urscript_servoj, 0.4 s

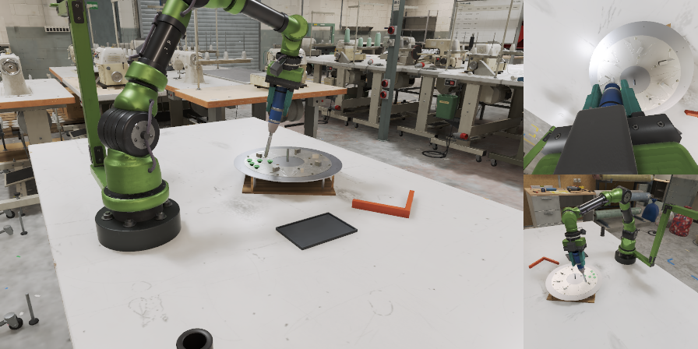R joints -22 28 -15 81 -3 88 -71, 452 146 194, -5 24 -97, 72 -67 -20, 37. Camera -172 -743 401, 51 79 -35, 84 -54 1
servoj([-0.3888, 0.4962, -0.2699, 1.4088, -0.0593, 1.5338, -1.2312])
rq_move(155)

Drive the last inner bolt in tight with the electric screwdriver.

servoj([-0.4863, 0.3264, -0.2848, 1.6417, -0.0279, 1.2488, -1.0952])
rq_move(254)
